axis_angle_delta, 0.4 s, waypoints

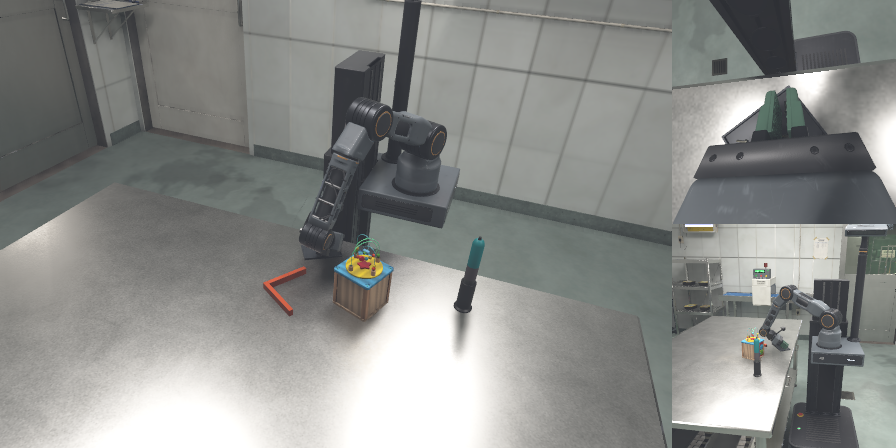R -125 -289 25, -4 81 -59, 100 4 0, 10. Base. Camera 270 -1441 872, -27 80 -54, 94 35 5

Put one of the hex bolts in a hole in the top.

position: 0.0 0.1 -0.4; gripper: 0.0
